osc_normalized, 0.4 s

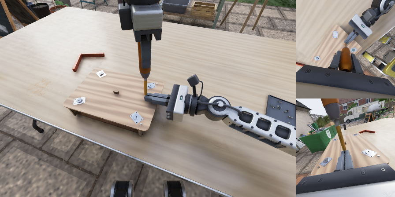R 393 -2 85, 31 94 -13, 95 -31 0, 2. L 397 9 237, 0 0 -100, -99 -17 0, 30. Base. Head 0 52. Camera 115 0 435, 62 0 -79, 0 -100 0

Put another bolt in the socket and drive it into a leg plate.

[0.000, 0.000, 0.000, 0.000, 0.000, 0.000, 0.99, -0.002, -0.003, -0.037, 0.000, 0.000, 0.000, 0.99, 0.000, 0.000, 0.000, 0.000, 0.000]
